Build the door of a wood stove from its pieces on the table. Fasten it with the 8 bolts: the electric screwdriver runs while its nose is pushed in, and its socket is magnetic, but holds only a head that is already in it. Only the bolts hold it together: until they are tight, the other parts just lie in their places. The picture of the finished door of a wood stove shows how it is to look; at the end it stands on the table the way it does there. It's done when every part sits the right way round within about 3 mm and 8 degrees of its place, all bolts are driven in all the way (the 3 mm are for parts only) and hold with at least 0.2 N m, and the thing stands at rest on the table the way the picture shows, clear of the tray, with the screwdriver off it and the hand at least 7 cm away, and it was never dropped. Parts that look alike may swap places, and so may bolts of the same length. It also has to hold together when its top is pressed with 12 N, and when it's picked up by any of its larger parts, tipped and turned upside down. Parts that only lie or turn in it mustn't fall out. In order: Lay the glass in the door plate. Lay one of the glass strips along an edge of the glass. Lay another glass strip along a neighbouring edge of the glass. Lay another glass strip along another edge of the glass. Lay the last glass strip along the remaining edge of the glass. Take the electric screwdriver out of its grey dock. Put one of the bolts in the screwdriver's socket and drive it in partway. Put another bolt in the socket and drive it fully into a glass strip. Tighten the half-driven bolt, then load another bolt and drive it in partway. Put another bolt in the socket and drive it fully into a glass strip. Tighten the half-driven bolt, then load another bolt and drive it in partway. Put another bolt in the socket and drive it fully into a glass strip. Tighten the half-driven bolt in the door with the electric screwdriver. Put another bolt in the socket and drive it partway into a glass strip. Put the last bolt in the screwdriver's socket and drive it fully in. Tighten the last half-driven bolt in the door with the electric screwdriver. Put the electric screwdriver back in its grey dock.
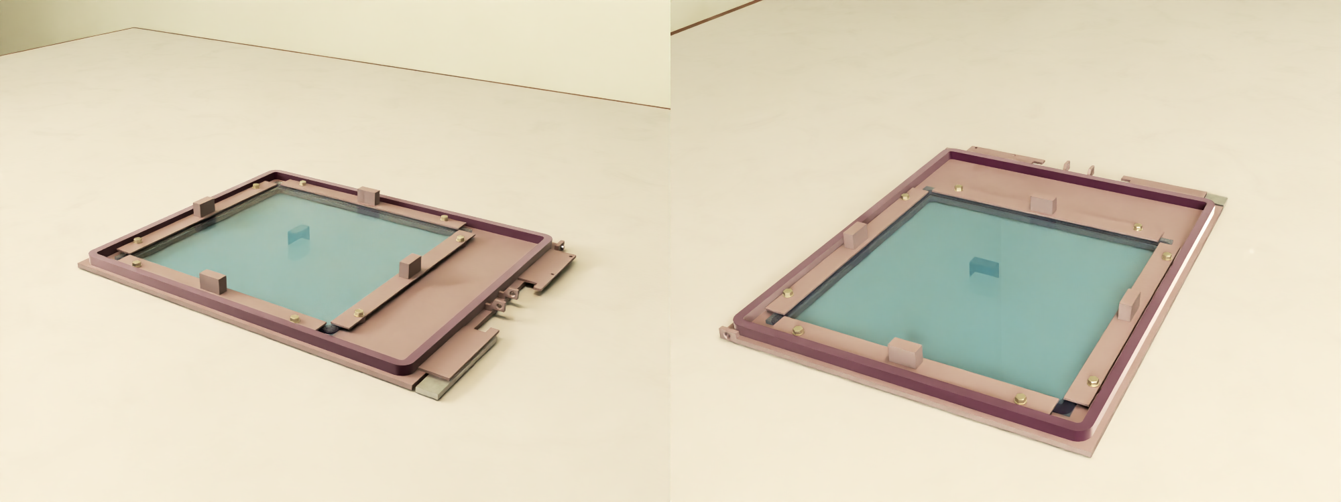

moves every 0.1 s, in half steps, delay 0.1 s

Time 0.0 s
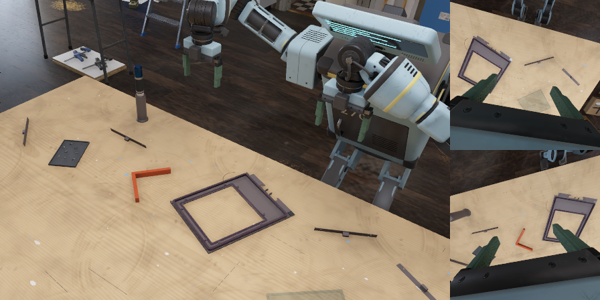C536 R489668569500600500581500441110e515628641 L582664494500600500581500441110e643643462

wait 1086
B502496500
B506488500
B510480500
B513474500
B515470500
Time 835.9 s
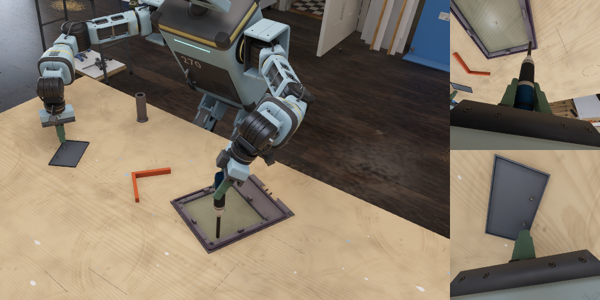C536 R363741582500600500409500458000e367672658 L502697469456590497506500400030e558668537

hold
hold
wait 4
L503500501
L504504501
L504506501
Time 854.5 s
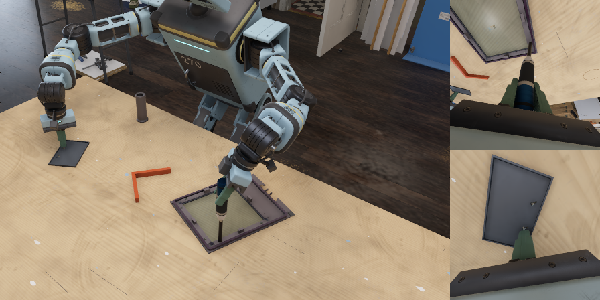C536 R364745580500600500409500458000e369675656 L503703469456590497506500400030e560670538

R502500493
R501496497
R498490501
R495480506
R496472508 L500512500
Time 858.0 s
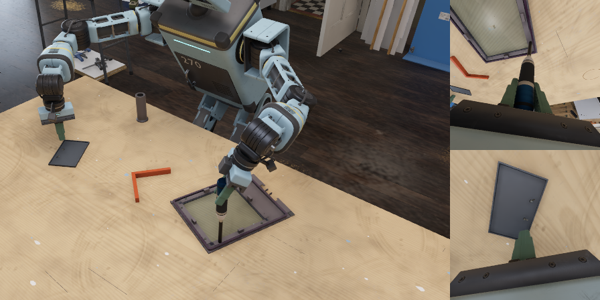C536 R364738581500600500409500458000e367670657 L503702469456590497506500400030e560670538

L501482502
hold
hold
hold
hold
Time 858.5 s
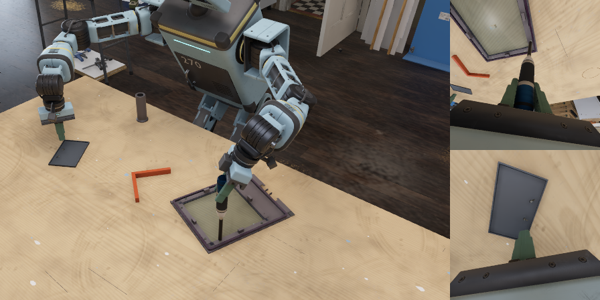C536 R364738581500600500409500458000e367670657 L503700469456590497506500400030e560669538

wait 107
L503494501
L508480504e506486500
L518468509
L541474525
L563488541
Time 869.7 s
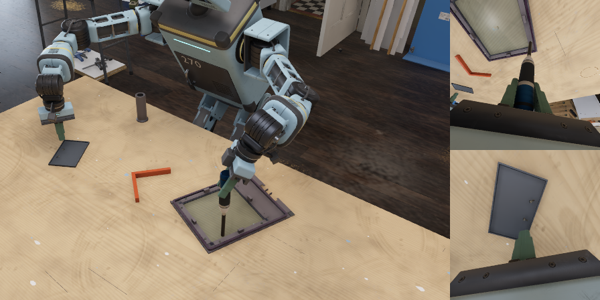C536 R364738581500600500409500458000e367670657 L506696471456590497506500400030e562667538

L578494549
L579496550
L574498548
L563500541
L553502534
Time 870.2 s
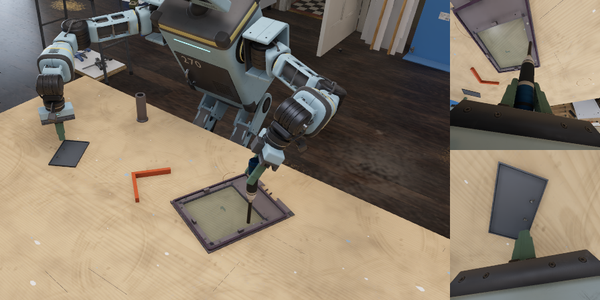C536 R364738581500600500409500458000e367670657 L526695483456590497506500400030e585669547

L542502527
L529504518
L516506510
L506506505
hold
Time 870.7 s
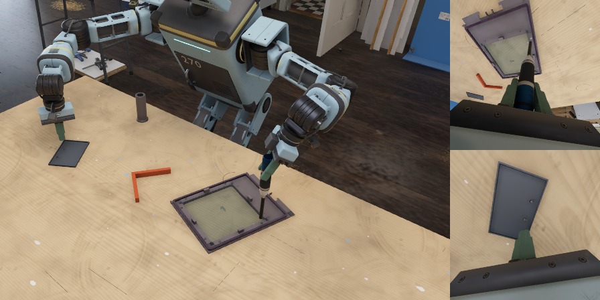C536 R364738581500600500409500458000e367670657 L534697488456590497506500400030e595668554

hold
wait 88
L503502501
L503508501
L503510501
L504510501
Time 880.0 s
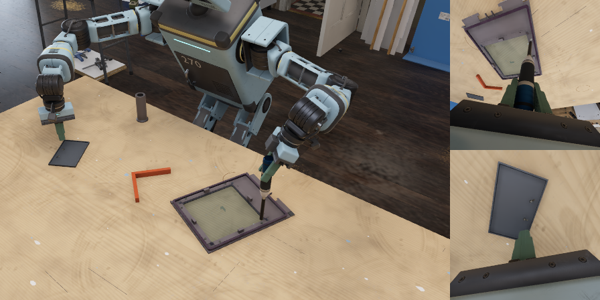C536 R364738581500600500409500458000e367670657 L534698488456590497506500400030e595668554

L504508501
L504506501
L503506501
L501506502
L500506500
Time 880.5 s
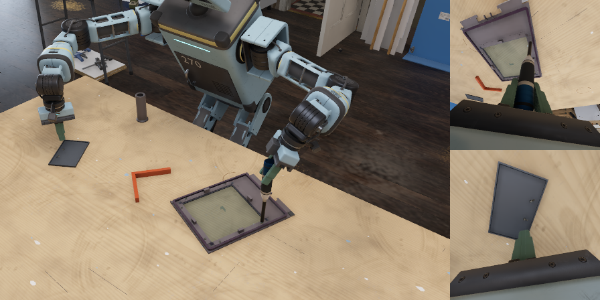C536 R364738581500600500409500458000e367670657 L535701488456590497506500400030e596668555

L500506500
L500508500
L501508502
L500512500
L500514500
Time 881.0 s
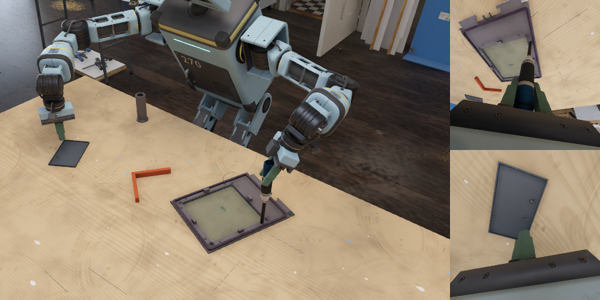C536 R364738581500600500409500458000e367670657 L535702488456590497506499400030e597668555

L500514500
L500514500
hold
hold
hold
